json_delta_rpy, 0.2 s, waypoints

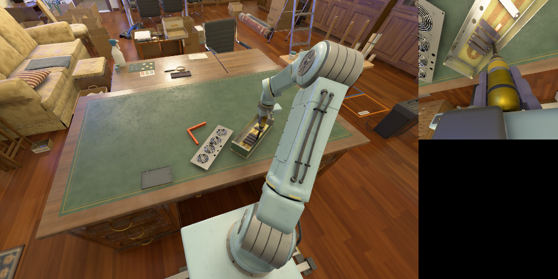R 524 -270 936, 2 1 -100, -7 -100 -1, 33. Base. Camera 14 161 1523, 62 -20 -76, -30 -95 0

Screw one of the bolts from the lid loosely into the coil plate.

{"arm": {"position": {"x": -1.9, "y": 0.1, "z": 2.1}, "rotation": {"roll": 0.1, "pitch": 0.0, "yaw": 0.0}, "grip": 0.00}, "base": {"forward": 0.0, "left": 0.2, "turn_left": 0.0}}
